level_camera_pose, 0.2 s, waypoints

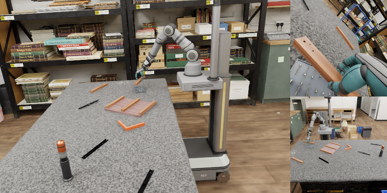R -85 651 2097, 0 100 1, -96 0 29, 21, tips 13 22 105, 18 56 105, 3 56 105. Base. Camera 743, -2 36 93, 100 6 0
R479663774500600501404500529021t500500500i500500500m500500500 B500500500

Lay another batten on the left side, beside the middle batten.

R480663766500600500400500507006t501511497i500494499m500495498
